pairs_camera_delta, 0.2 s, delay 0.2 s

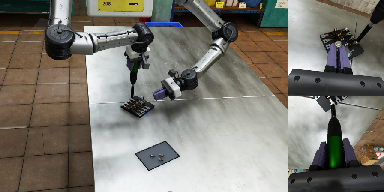R -45 -137 1336, -23 64 74, -85 24 -47, 31. L 56 -2 1375, -90 43 -11, -36 -57 74, 4. Base. Camera 867, 9 -81 -58

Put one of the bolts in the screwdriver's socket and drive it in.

R: position x=+0 y=+8 z=+5 rotation rx=+0.1 ry=+0.0 rz=+0.0 grip=-31 | L: position x=+0 y=+0 z=+0 grip=-4
